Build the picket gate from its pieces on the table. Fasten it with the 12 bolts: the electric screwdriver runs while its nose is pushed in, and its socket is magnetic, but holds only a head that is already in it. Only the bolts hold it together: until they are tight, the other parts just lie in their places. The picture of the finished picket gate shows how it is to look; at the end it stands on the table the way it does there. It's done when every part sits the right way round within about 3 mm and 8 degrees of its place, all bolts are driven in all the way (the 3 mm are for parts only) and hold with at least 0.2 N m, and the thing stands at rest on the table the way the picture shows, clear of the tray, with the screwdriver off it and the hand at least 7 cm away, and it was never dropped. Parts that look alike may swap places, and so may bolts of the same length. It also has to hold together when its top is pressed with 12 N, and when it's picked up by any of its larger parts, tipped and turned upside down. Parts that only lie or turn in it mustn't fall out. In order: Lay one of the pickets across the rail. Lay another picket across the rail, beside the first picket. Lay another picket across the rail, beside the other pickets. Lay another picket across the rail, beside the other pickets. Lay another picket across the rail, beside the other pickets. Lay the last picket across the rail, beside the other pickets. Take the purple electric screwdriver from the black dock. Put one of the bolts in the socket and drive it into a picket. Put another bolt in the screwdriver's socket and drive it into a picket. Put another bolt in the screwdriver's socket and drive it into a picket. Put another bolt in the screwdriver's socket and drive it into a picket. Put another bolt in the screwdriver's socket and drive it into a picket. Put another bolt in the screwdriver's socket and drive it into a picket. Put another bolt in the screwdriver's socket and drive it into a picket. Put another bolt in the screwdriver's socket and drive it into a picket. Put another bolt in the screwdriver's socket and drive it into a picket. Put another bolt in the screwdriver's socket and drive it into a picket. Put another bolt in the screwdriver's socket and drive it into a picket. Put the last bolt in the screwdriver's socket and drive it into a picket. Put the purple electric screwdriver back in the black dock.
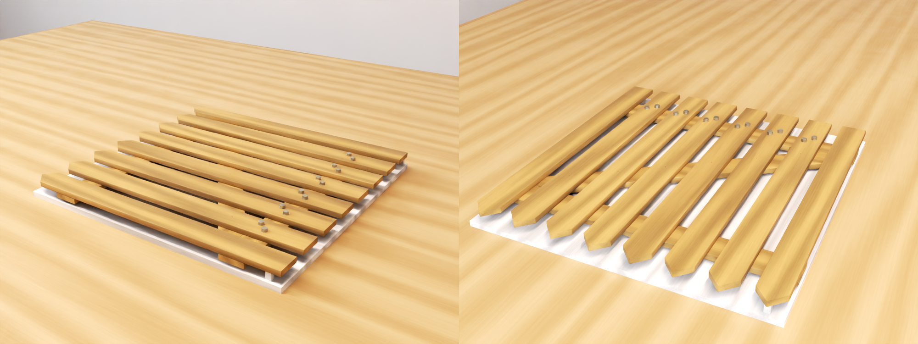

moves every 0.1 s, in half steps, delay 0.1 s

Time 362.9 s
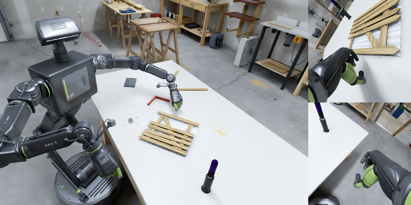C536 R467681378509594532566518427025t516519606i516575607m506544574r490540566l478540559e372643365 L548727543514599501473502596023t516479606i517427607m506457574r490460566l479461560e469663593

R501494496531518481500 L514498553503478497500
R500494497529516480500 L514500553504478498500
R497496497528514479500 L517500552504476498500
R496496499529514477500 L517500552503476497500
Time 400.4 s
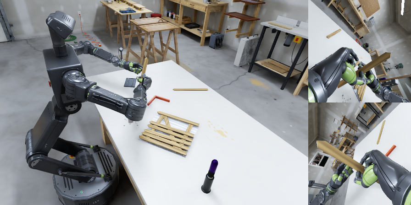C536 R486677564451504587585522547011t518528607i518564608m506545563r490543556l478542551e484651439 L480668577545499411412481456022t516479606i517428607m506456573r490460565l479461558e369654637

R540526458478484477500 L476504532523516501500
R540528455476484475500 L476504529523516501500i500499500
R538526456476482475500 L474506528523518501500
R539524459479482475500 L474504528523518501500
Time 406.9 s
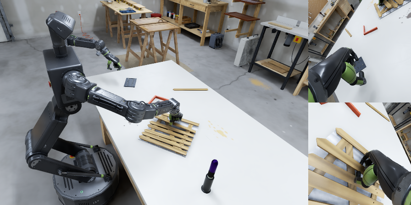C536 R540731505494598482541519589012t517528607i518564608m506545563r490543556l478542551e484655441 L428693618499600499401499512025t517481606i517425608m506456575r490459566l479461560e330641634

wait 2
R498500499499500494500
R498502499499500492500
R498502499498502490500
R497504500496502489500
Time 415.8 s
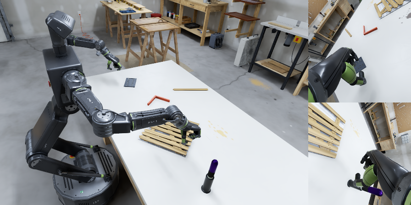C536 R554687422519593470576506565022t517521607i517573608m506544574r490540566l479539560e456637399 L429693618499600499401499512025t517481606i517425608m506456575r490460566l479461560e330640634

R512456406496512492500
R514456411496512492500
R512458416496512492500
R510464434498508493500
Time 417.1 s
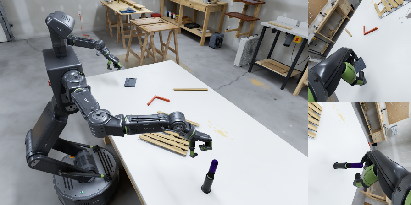C536 R559676396522591465583501556022t517521607i517573608m506544574r490540566l479539560e455636398 L428693618499600499401499511025t517481606i517425608m506456575r490460566l479461560e330640634

B501503537
B501504550
B501504560
B501505567
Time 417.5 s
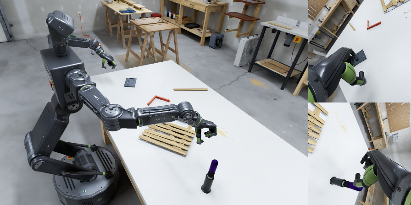C536 R571676421526591468576501565022t517521607i517573608m506544574r490540566l479539560e465636407 L414693625499600499400499499025t517481606i517425608m506456575r490460566l479461560e317640630

B502506573
R497496500 B502506574
B501505572
R497496500501500498500 B501505566
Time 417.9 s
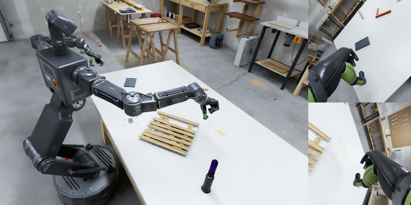C536 R584675467532591474560501580022t517521607i517573608m506544574r490540566l479539560e483636431 L387693633500600499403499478025t517481606i517425608m506456575r490460566l479461560e292640617

B501505558
B501504548
B500503535
B500501521
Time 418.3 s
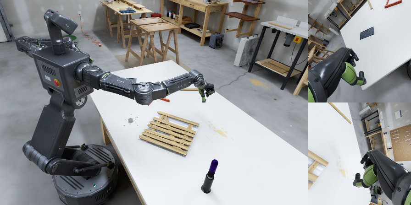C536 R587675506537591481545501589022t517521607i517573608m506544574r490540566l479539560e495636456 L364693635500600499408499461025t517481606i517425608m506456575r490460566l479461560e270640601

B500500509
B501501511
B502502524
B502502540
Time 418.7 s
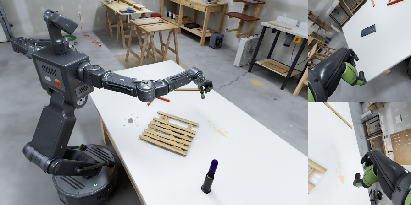C536 R587676516538591483541500591022t517521607i517573608m506544574r490540566l479539560e497636462 L359693635500600499410499457025t517481606i517425608m506456575r490460566l479461560e266640596

B503503552
B504504562
B504504569
B504504573
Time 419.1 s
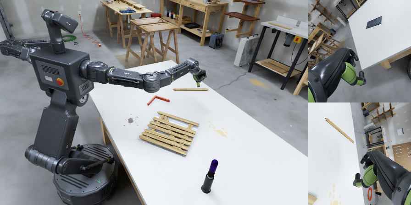C536 R583675550540591489527500596022t517521607i517573608m506544574r490540566l479539560e502636479 L340693633500600499417499444025t517481606i517425608m506456575r490460566l479461560e256640584

B504504573
B504504571
B503504565
B503504557
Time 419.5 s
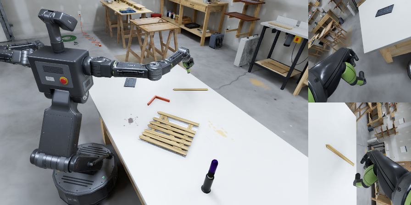C536 R568675602541591498503501600022t517521607i517573608m506544574r490540566l479539560e505636518 L311693625500600499433499426025t517481606i517425608m506456575r490460566l479461560e241640554

B503503545
B502502532
B501501517
L500498497502500501500
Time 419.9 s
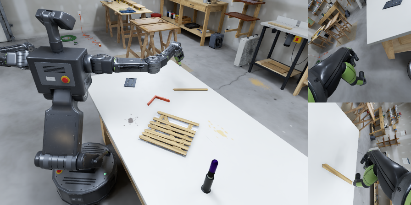C536 R557675622541591502493501600022t517521607i517573608m506544574r490540566l479539560e504636531 L300693619501600499441499420025t517481606i517425608m506456575r490460566l479461560e237640543

hold
hold
hold
hold
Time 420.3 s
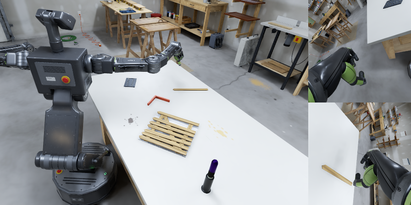C536 R557675622541591503493500600022t517521607i517573608m506544574r490540566l479539560e504636532 L300693619500600499441500419025t517481606i517425608m506456575r490460566l479461560e237640541

hold
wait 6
R498504499
R498520499
R498544499
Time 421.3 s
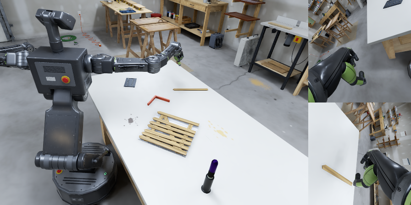C536 R557677622541591503493500600022t517521607i517573608m506544574r490540566l479539560e504636532 L300693619500600499441500419025t517481606i517425608m506456575r490460566l479461560e237640541

R498568499
R498586499
R497596500
R497598500
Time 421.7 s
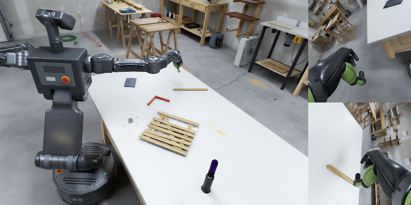C536 R557695622541591502493501600022t517521607i517573608m506544574r490540566l479539560e504638533 L300693619500600500441500419025t517481606i517425608m506456575r490460566l479461560e237640541

R498598499
R498598499
R498600499
R497592500
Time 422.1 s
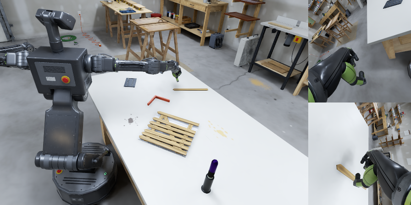C536 R557714622541591502493500600022t517521607i517573608m506544574r490540566l479539560e503642537 L300693619500600499441500419025t517481606i517425608m506456575r490460566l479461560e237640541

R497582500
R498562499
R498540496
R498520496500500497500
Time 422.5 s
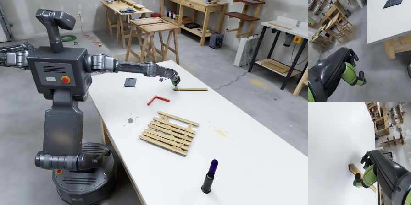C536 R557732622541591502493501600022t517521607i517573608m506544574r490540566l479539560e500652544 L300693619500600499441500419025t517481606i517425608m506456575r490460566l479461560e237640541

R498506499
R497502500
R497500500
R498500499
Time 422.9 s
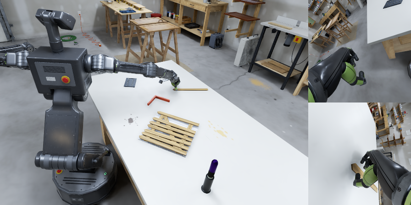C536 R557733622542591502493501600022t517521607i517573608m506544574r490540566l479539560e500653545 L300693619500600499441500419025t517481606i517425608m506456575r490460566l479461560e237640541

R498500499
hold
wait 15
R498498499
R497500497
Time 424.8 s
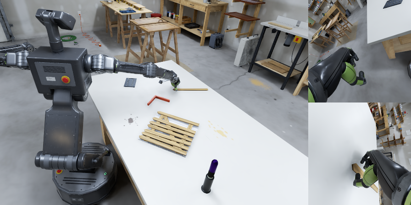C536 R557734622542591502493501600022t517521607i517573608m506544574r490540566l479539560e500653545 L300693619500600499441500419025t517481606i517425608m506456575r490460566l479461560e237640541

R497504497500498500500
R498506496
R500508497
R498506499
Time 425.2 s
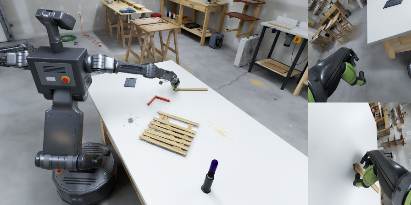C536 R557735622542591503492501600022t517521607i517573608m506544574r490540566l479539560e500654545 L300693619500600499441500419025t517481606i517425608m506456575r490460566l479461560e237640541

R498508499
R498508499
R498508499
R498496499
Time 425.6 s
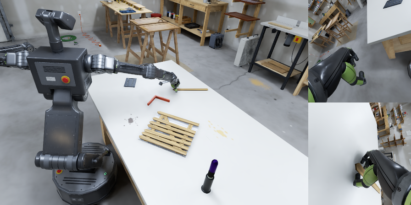C536 R557737622542591503492500600022t516521607i517573607m506544574r490540566l479539560e499656546 L299693619500600499441500419025t517481606i517425608m506456575r490460566l479461560e237640541

Ri500501500
Rt500499500
hold
hold
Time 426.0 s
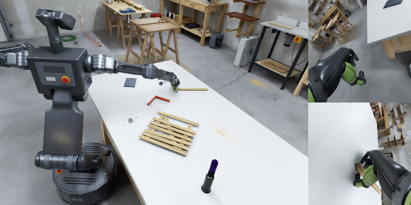C536 R557737622542591503492501600024t517520607i517574607m506544574r490540566l479539560e499656546 L300693619500600499441500419025t517481606i517425608m506456575r490460566l479461560e237640541

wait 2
R497498500t500502499i500499500
Rt500505499i500496499m500500499r500500499l500500499
R498500499t501507498i501494498m500500497r500500497l500500497
Rt501507498i501494498
Rt500504500i500497500m500500497r500500497l501500497
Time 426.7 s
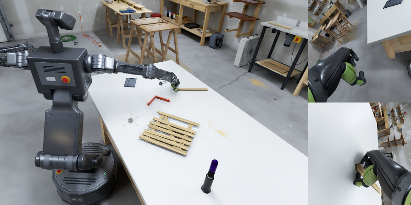C536 R557737622542591503492501600016t517525605i517569606m506544572r490540564l479539558e499656546 L300693619500600499441500419025t517481606i517425608m506456575r490460566l479461560e237640541

Rt500504500i500497500m500500497r500500497l501501498
Ri500497500m500500497l500501498
R500498500t501505499i501495499m500500497r500500497l500500498
Rm500500497l500500498
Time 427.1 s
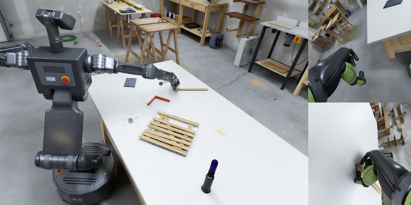C536 R557737622542591503492501600012t517528606i517567606m506544569r490540561l479540555e499656546 L300693619500600499441500419025t517481606i517425608m506456575r490460566l479461560e237640541

Rt501506498i501494499m500500497r500501497l500500498
Rm500500497l500501498
Rr500501498
Ri501494498m500501498r500501499l500501499
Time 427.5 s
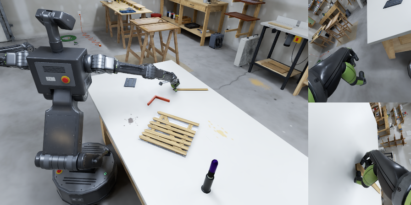C536 R557737622542591503492501600012t517528606i518566607m506544564r490541557l479540552e499656546 L299693619500600499441500419025t517481606i517425608m506456575r490460566l479461560e237640541

hold
Rr500501499l500501499
Rr500501499
Rt500507498r500501499
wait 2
R497498497
R483494499500506500500
R466494498500512500500
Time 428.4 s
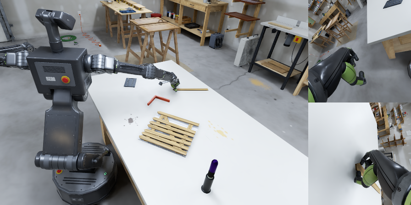C536 R556737622542591502493501600012t517529606i518566607m506545563r490543556l478542551e499655545 L300693619500600499441500419025t517481606i517425608m506456575r490460566l479461560e237640541

R461494497500512500500
R467496496500510500500
R471498497500508500500
R471498497502508501500
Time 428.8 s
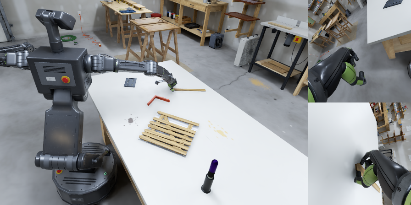C536 R550737622542591499500501600012t517529606i518566607m506545563r490543556l478542551e501649544 L300693619500600499441500419025t517481606i517425608m506456575r490460566l479461560e237640541

R470498496502510501500t501506497
R460500495499512502500
R448496497500516500500
R441496496500520500500
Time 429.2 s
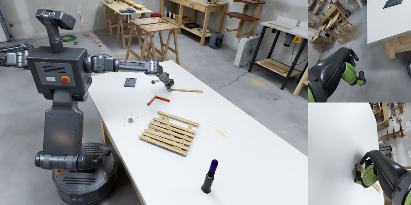C536 R543737621541591496507501600012t517529606i518566607m506545563r490543556l478542551e502647542 L300693619500600499441500419025t517481606i517425608m506456575r490460566l479461560e237640541

R440496497501520498500
R440496497501520498500
R441496496500520500500
R441498496500518500500
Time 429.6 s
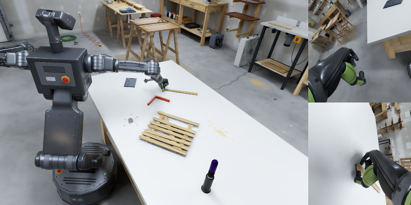C536 R530737620541591491521501598012t517529606i518566607m506545563r490543556l478542551e502647539 L300693619500600499441500419025t517481606i517425608m506456575r490460566l479461560e237640541

R443498497500518500500
R451498496500514500500t500503499i500497499
R468498497499510502500t499500500i500499500
R486498499t500498500i500502500
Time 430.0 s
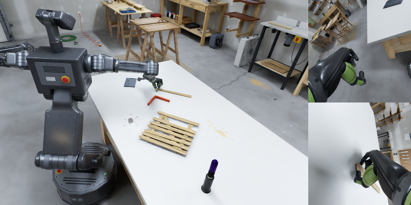C536 R519737619540591486533500594012t517529606i518566607m506545563r490543556l479542551e502648541 L299693619500600499441500419025t517481606i517425608m506456575r490460566l479461560e237640541

Rt500495501i500505500
R498496499t499492501i499507500m500499503r500499502l500499501
R500490497t499494500m500499507r500497503l501497503
R511484493502500504500m500498507r500498506l500498505
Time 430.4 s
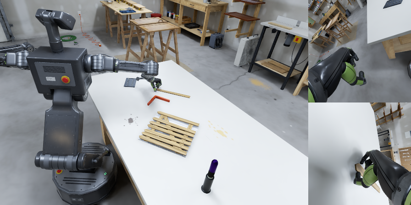C536 R517736619539591484535501594021t517522607i517572607m506544565r490542557l478541551e502648541 L300693619500600499441500419025t517481606i517425608m506456575r490460566l479461560e237640541

R529484487505500512500m500500506r500499504
R548490480508500522500m500500505r500500503l500500502
R564496472512500530500r500500505l500500504
R563498474512500530500
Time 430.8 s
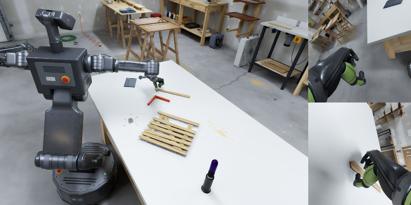C536 R522734617530594487535501594022t516521606i517573607m506543572r490540562l478539556e503645537 L299693619500600499441500419025t517481606i517425608m506456575r490460566l479461560e237640541

R551498479511500524500
R538498485508500519500
R534498484507502516500
R531496487507502516500
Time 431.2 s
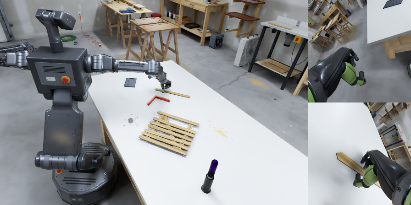C536 R534735612510599495535501594022t516521606i517573607m506543574r490540566l478539559e504642533 L300693619500600500441500419025t517481606i517425608m506456575r490460566l479461560e237640541

R531498487506500515500
R527498489505500512500
R516498493504500508500
hold
